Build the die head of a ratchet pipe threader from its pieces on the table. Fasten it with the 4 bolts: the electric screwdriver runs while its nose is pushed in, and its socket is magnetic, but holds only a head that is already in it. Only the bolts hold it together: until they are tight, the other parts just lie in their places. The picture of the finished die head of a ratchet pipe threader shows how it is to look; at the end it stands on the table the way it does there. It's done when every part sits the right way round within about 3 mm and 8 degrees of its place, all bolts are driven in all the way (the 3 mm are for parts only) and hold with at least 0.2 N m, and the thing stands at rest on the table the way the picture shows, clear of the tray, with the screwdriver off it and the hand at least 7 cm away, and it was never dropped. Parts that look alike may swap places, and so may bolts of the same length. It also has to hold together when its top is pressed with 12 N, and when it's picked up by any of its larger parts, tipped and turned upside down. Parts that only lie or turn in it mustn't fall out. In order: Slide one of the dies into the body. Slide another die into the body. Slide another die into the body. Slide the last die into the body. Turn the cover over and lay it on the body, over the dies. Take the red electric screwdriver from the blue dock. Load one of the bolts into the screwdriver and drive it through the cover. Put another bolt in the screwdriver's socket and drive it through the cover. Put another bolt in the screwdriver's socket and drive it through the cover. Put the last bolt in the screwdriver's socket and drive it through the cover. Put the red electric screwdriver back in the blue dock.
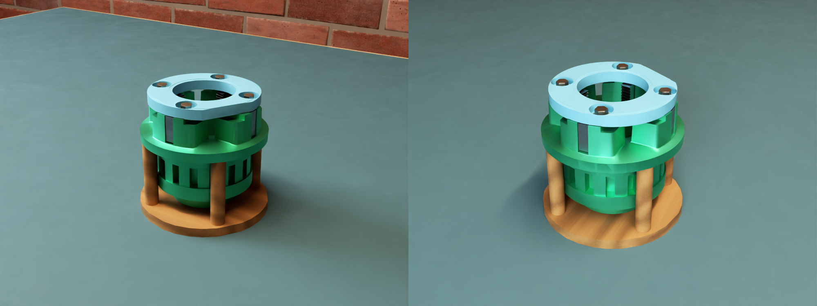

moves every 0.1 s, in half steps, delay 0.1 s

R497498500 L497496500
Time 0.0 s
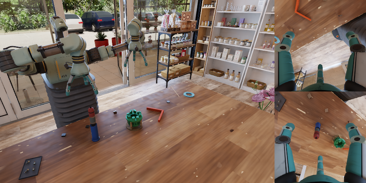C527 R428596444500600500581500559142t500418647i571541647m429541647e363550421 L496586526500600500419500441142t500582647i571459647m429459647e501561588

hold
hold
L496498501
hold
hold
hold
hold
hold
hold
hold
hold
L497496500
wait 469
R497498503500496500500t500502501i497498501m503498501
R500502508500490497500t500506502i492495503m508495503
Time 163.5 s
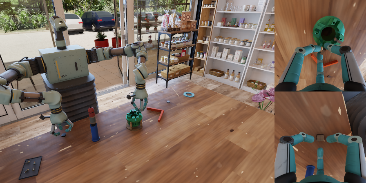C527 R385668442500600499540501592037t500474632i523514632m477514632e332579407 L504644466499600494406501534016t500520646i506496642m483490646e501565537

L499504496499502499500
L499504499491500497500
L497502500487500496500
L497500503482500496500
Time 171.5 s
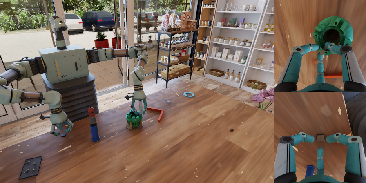C527 R385668442500600499540501592037t500474632i523514632m477514632e332579407 L504651466507593465407519533024t500523647i512493644m481489647e506573553

L501492507502484518500
L504490510502478524500i501499500
L503490508502478524500t500502500i506496501m497499500
L499492504502484518500
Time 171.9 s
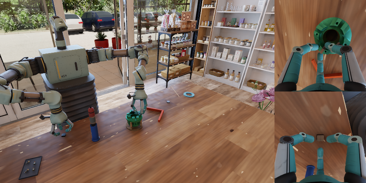C527 R385668442500600499540501592037t500474632i523514632m477514632e332579407 L504650467501594466404510525024t500523647i513493644m481489647e506574555

L494494500i505497501m498499500
L493496499i504498502
L491496497
L490496499i503499501
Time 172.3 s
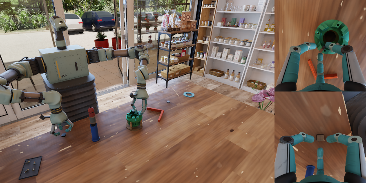C527 R385668442500600499540501592037t500474632i523514632m477514632e332579407 L504649467495594467402501518032t500525647i519489645m478488647e506574555

L490496499
L492498500
L493498499
L494498500
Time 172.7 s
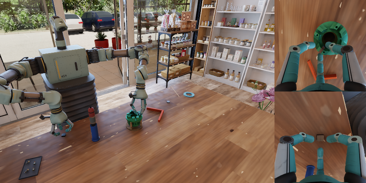C527 R385668442500600499540501592037t500474632i523514632m477514632e332579407 L503649467495594467402502518034t500525647i521488646m478487647e506574555

hold
L500498503m501501499
L506496503
L506490503
